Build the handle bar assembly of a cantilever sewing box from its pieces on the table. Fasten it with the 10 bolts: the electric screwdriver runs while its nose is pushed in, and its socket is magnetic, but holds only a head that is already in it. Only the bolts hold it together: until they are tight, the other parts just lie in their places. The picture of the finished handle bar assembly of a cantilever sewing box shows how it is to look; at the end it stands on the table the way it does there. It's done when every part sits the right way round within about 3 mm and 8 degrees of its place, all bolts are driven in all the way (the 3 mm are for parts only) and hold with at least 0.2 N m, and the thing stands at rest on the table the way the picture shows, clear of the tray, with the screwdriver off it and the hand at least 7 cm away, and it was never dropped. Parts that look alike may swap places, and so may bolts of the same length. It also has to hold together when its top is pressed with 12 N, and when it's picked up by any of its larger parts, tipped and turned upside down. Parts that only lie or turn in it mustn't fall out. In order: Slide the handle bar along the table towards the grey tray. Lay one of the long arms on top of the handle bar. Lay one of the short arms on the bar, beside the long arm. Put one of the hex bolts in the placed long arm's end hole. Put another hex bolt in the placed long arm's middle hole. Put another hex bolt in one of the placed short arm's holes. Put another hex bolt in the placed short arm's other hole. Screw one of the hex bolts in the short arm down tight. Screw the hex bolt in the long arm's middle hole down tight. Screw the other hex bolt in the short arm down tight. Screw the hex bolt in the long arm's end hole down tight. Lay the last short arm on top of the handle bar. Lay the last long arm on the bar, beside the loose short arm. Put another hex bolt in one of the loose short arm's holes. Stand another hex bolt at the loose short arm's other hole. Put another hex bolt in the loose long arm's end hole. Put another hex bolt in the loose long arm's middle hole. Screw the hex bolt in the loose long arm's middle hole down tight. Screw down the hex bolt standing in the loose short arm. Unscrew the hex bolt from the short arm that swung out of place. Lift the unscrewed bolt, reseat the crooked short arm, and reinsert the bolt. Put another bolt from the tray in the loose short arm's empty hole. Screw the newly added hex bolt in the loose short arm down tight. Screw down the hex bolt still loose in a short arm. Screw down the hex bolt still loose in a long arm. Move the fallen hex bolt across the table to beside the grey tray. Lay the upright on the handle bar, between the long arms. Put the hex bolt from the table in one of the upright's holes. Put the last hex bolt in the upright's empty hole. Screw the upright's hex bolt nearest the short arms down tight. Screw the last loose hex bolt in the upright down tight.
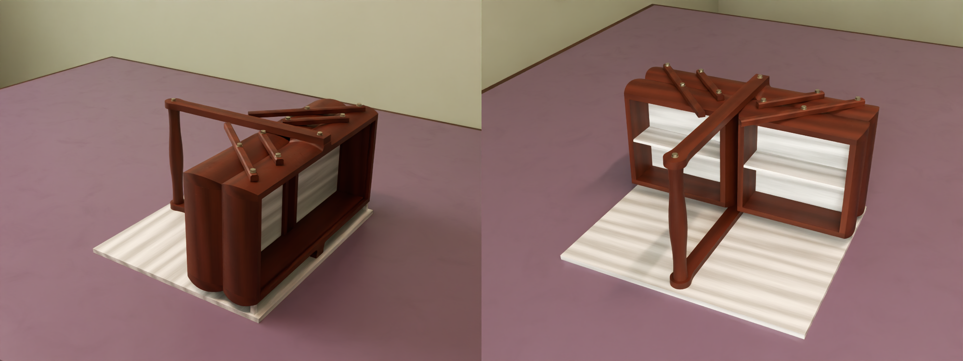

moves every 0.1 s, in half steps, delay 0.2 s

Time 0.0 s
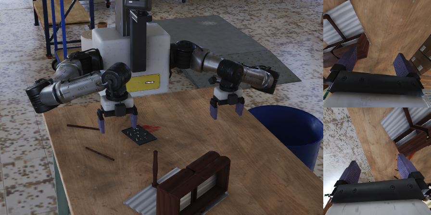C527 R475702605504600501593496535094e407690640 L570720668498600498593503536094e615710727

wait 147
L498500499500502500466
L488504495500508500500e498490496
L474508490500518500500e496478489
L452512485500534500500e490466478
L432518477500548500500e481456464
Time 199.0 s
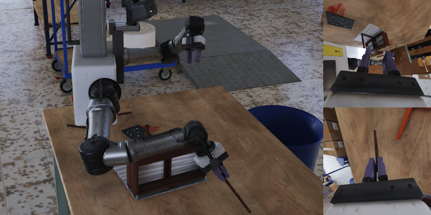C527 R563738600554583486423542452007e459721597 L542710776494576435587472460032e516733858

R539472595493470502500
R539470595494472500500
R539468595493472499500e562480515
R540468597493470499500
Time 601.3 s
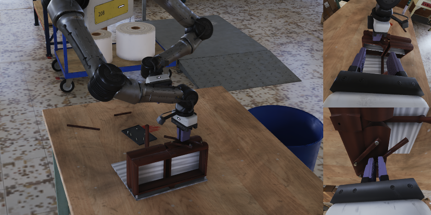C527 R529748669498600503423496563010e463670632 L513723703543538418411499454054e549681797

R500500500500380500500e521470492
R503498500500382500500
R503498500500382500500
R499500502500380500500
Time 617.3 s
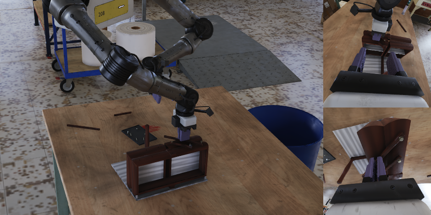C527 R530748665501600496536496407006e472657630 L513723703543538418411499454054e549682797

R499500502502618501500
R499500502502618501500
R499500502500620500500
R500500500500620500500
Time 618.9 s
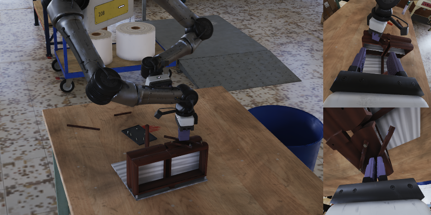C527 R531748669502600504515496599006e458679635 L513723703543538418411499454054e549682797

R500502500500618500500e486526522
R500502500500620500500
R500502500500620500500
R500502500500618500500
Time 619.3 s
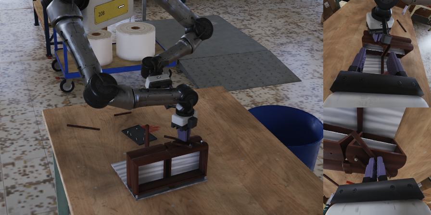C527 R532748667504600501586496550006e455685641 L513723703543538418411499454054e549681797

R500502500500618500500e486528528
R500502500498618499500
R500502500498618499500
R500502500500620500500e487530539
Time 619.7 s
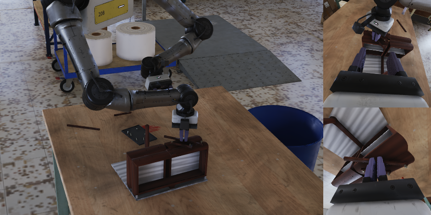C527 R531748666503600498593496464006e452692647 L513723703543538418411499454054e549682797

R500502500500616500514
R500502500498548499504
R500502500498452499500
R500502500500394500500e510472458
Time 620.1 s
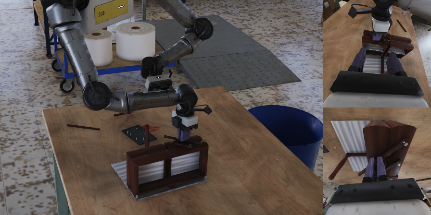C527 R530748665502600496563496423008e450697654 L513723703543538418411499454054e549682797

R500500500500380500500
R501498498500380500500
R500500500502380501500e513466464
R500500500502382501500
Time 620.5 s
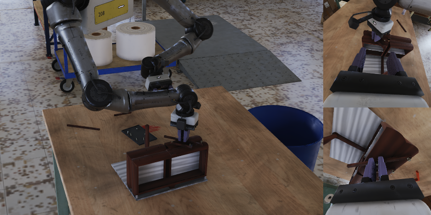C527 R532749666504600499600496500010e452691646 L513723703543538418411499454054e549682797

R500498500500382500500
R499498502500380500500
R500498500502380501500e517466472
R501500498502382501500
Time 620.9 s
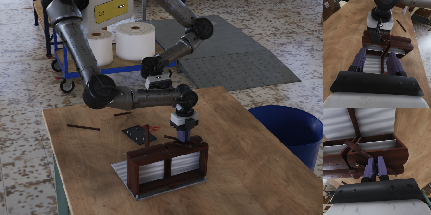C527 R532749668504600502571496571010e455684640 L513723703543538418411499454054e549681797

R501500498500382500500
R499500502500382500500e517468480
R499500502500380500500
R501498498500382500500
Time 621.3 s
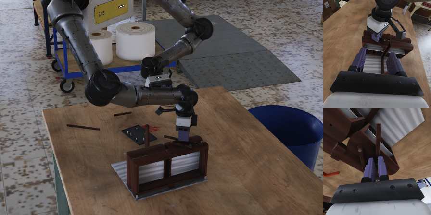C527 R530749669500600504478496598010e459677635 L513723703543538418411499454054e549681797

R500500500502382501500
R500500500502380501500
R500500500500380500500e521468489
R500498500500380500500
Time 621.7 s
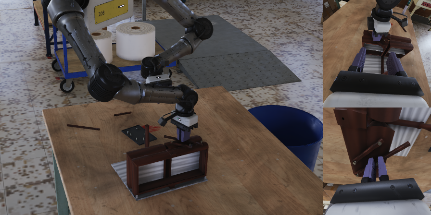C527 R529749669497600503410496544010e462671632 L513723703543538418411499454054e549681797

R501498498500382500500
R502500501500382500500
R500500500500382500500
R500500500500380500500
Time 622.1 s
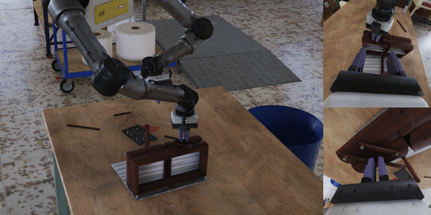C527 R528749668496600500405496468010e466665631 L513723703543538418411499454054e549681797

R500500500500380500500e520472496
R499500502500382500500
R500498500500382500490
R500498500500380500500
